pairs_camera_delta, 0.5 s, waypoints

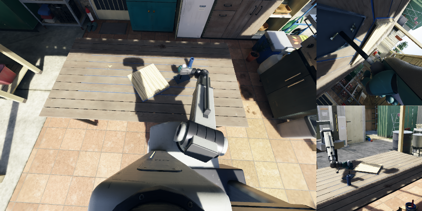R 189 -361 958, -42 -82 38, -89 46 1, 0, tips 35 65 102, 18 32 74, 5 29 74, -9 26 68, -20 27 68. Base. Camera 884, 0 -36 -93

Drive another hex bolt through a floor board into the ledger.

position x=+2 y=-3 z=-5 rotation rx=+0.3 ry=+0.0 rz=+0.0 thumb thumb_x=-1 thumb_y=+2 thumb_z=+0 index index_x=+1 index_y=+0 index_z=+0 middle middle_x=+0 middle_y=+0 middle_z=+0 ring ring_x=+1 ring_y=+1 ring_z=-12 little little_x=+2 little_y=+1 little_z=-21 | base forward=+0 left=+0 turn_left=+0.0
